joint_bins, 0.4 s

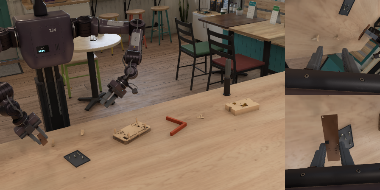R joints 79 42 -94 74 -61 20 120, 565 -162 881, 0 50 -87, -7 87 50, 28. L joints 77 70 -96 102 -42 32 -24, 469 178 933, 5 -77 -64, 45 -56 70, 40. Torso joints 748. Base. Camera 1964 -264 1662, -84 37 -41, 42 90 -5

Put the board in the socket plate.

69 153 183 164 174 167 188 41 65 119 150 133 228 168 171 93 128 128 128 128
